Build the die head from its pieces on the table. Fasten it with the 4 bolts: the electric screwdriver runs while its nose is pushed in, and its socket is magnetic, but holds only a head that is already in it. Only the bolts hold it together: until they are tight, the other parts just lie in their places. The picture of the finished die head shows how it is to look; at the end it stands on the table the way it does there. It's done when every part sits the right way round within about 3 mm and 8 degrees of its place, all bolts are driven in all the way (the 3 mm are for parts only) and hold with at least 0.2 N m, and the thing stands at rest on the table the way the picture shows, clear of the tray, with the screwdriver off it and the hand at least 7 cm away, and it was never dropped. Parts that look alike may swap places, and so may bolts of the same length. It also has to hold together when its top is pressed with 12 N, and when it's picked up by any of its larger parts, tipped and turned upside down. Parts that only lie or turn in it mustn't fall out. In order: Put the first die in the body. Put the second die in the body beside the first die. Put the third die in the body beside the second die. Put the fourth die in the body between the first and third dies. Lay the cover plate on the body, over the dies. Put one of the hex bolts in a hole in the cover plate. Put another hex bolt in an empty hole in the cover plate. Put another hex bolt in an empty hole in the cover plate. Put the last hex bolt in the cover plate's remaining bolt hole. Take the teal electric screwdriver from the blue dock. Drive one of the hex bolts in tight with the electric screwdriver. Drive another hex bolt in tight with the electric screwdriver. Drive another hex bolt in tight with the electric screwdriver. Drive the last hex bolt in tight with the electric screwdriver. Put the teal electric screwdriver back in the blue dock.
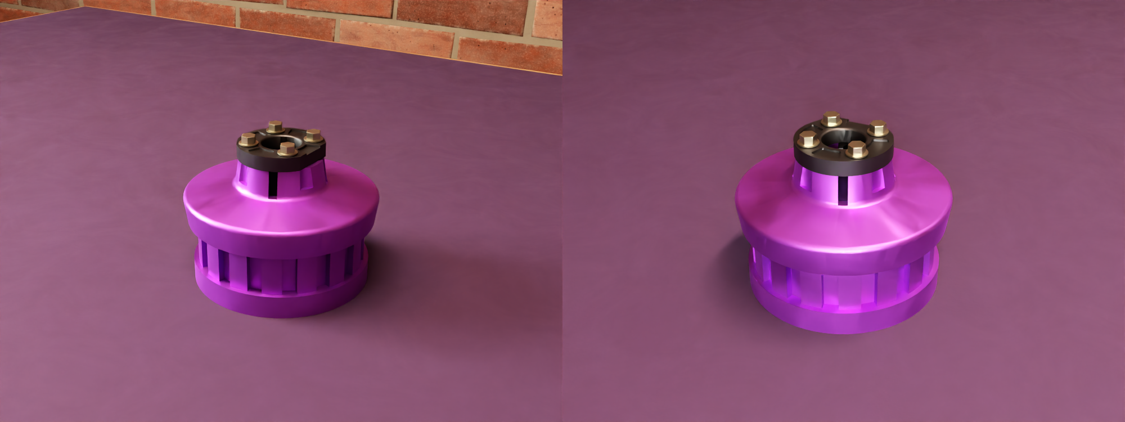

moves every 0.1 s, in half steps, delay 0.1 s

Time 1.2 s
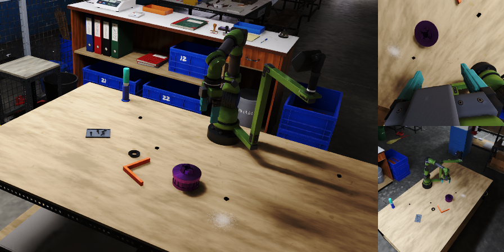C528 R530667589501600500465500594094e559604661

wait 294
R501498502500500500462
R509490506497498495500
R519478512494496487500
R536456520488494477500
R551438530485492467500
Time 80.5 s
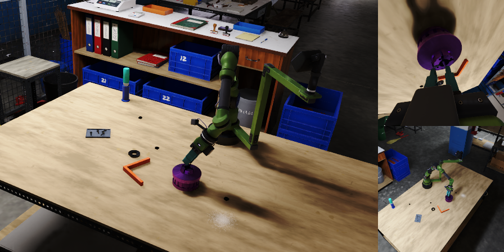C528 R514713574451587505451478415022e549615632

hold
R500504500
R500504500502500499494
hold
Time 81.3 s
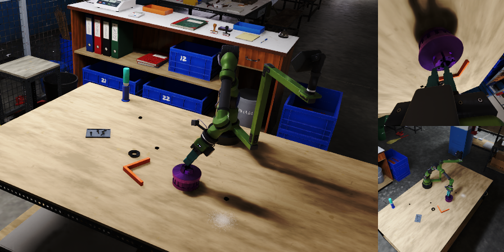C528 R514714574451587506451478415016e549616631

hold
hold
R500504500500500500495
hold
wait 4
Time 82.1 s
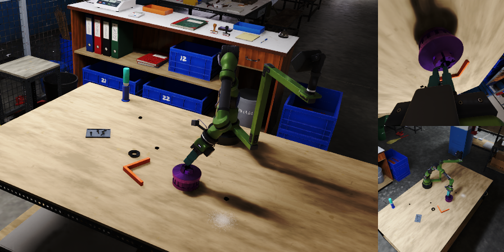C528 R514714574451587506451478415011e549616631

R500500500
R500494500
R498488501498500501511
R498488501
hold
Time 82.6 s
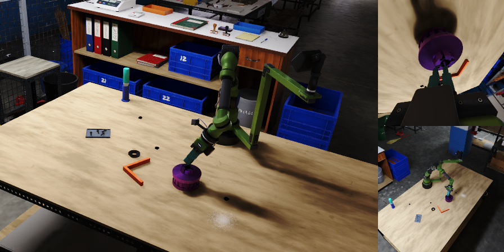C528 R514712574451587506452478415011e549615632

R500498500
hold
hold
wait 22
R501502497
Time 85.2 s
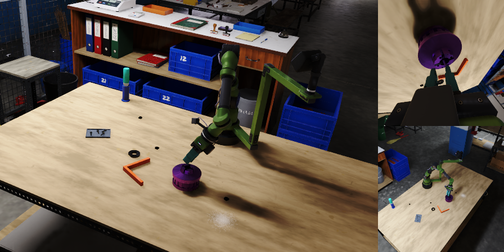C528 R514712574450587505452478415022e550615633

R499504494
R499504494
R498504497
R499504498
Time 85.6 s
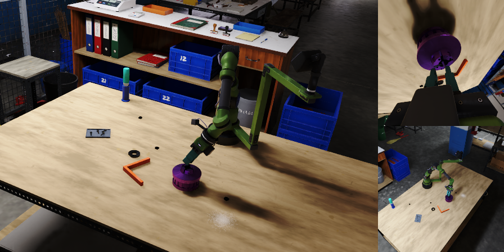C528 R514712573450587506452478415022e549615632

R499504498
R499504498
R499506498
R500504500
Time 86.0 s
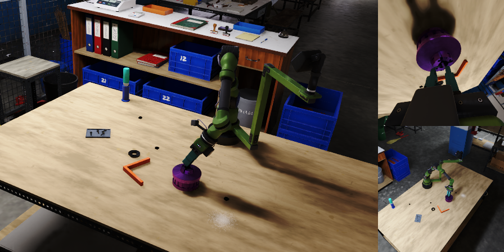C528 R514713573450587505452478415022e549616631

hold
R500502500502500499503
R500502500502500499503
R500502500500500500503
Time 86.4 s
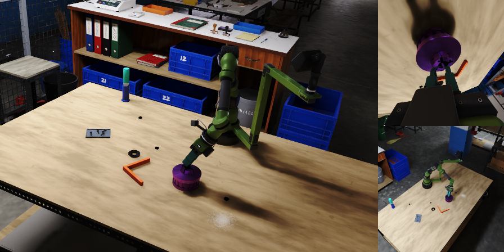C528 R514713573451587506452478415022e549616631

R500502500500500500503
R501502502500500500496
hold
hold
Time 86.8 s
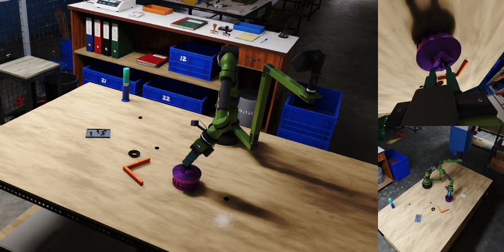C528 R514713573451587506451478415024e549616631

R500494500
R499490503
R501490506
R502494508
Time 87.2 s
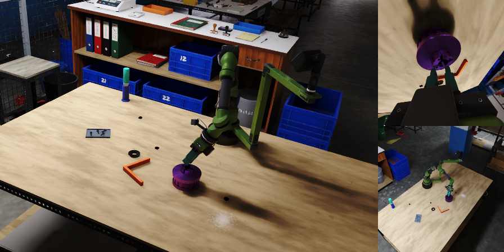C528 R514712573451587506452478415021e549616631

R503498505
hold
hold
hold
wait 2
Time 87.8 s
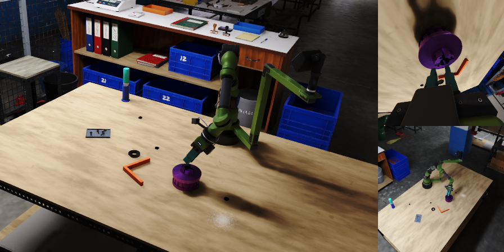C528 R514712574451587506452478415021e549615632

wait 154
R500498500
R499494503499502498500
R496490509497506499500
R487492524495516496500
R478496541493528492523
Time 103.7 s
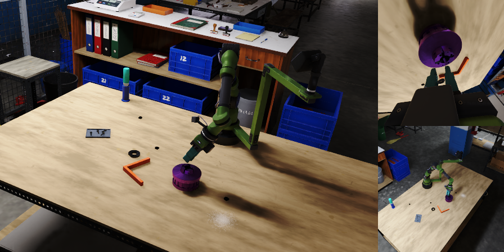C528 R514710576452587506449477417021e550614634

R469506561488540488500
R461518575486550488500
R458520581485556486500
R457520584485556486500
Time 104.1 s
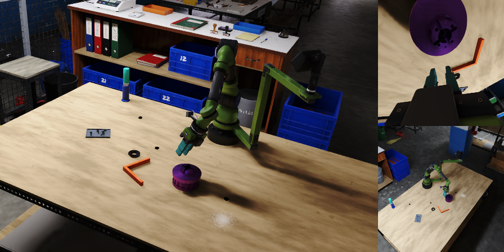C528 R505713592464593513419476446038e546611642

R459520583485556486500
R461520582483556484500
R460520580483556484500
R459520579485556486500
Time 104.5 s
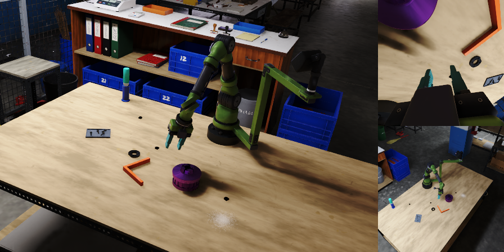C528 R496718610481597513402483488044e542609649

R458520577485556486500
R458522577485556486500
R460526573486552488500
R462526568487546489500
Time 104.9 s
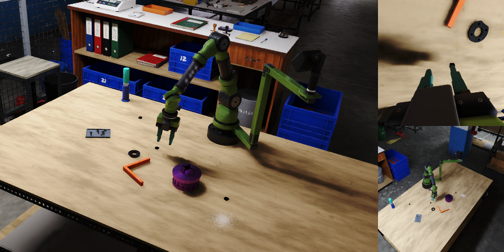C528 R488722625494600507404493526044e538610653

R470528551489536490500
R482530532494524494500
R490528515496510498500
R498520504
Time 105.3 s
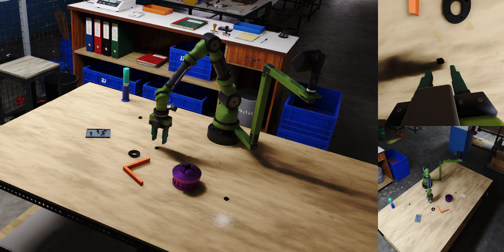C528 R483728634501600500413501549044e530612656

R499510498
hold
R500500500
hold
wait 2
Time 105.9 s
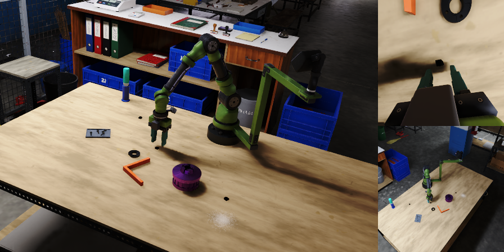C528 R483730634501600500412501548044e528613656

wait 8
R500502500500500500497
R500506500
R500510500
R500516500
R500520500500500500497
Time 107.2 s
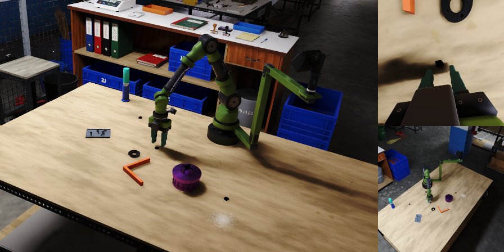C528 R483732634501600500412501548041e527614655

R500518500
R500514500500498500497
R500508500
R499504498500500500497
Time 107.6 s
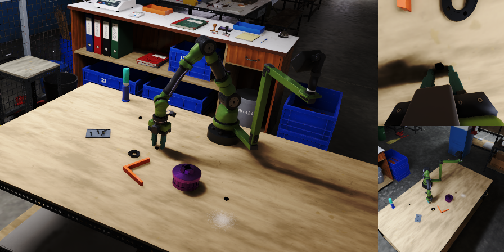C528 R483735634501600500412501548035e525615654

hold
R500502500500500500497
hold
R502502499500500500497
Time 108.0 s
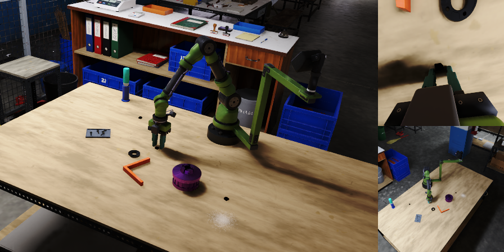C528 R482735634501600500412501548029e525615654

hold
R502502499500500500497
hold
R502502499499498498497
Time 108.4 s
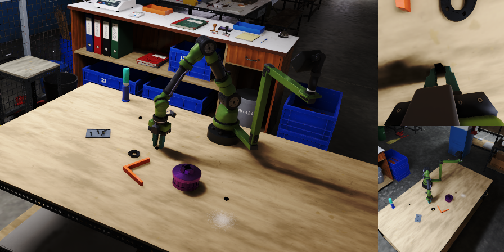C528 R482735634500600500412500548023e525615654

hold
R502502499500500500497
hold
R500502500502500499497
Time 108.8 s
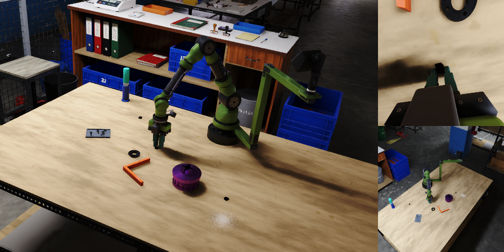C528 R482735634500600500412500548019e525615654

hold
R502502499499500498500
hold
hold
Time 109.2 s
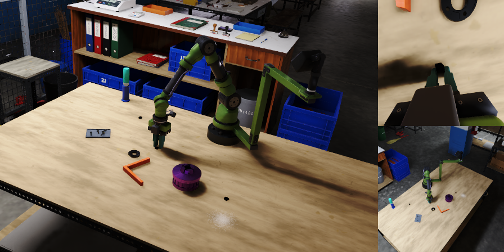C528 R482735634501600500412501548018e525615654

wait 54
R502496499
R502488499
R504476491502500499500
R511466479505500497500
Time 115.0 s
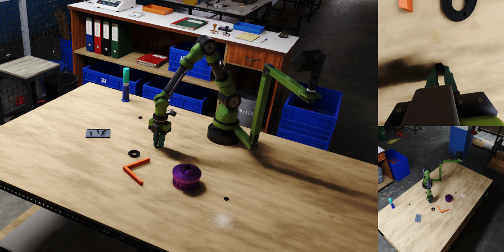C528 R483734634501600500412501548018e525615654

R527466463510500494500
R540470446515500491500
R550472432520500490500
R554472427522502489500
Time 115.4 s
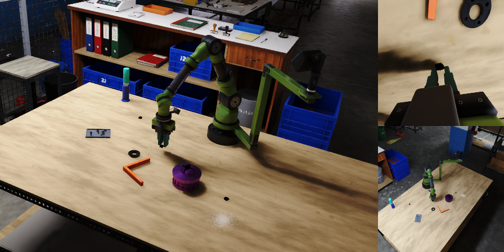C528 R489726624506599509412501548018e531613651

R556474426521502488500
R557474424521500488500
R555472425522500487500
R555470425522502487500
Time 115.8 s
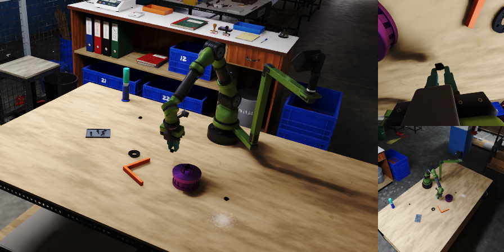C528 R502720608515595526413500548018e533616641

R555472425521502488500
R554474427521500488500
R553476428521500488500
R551478429519502489500
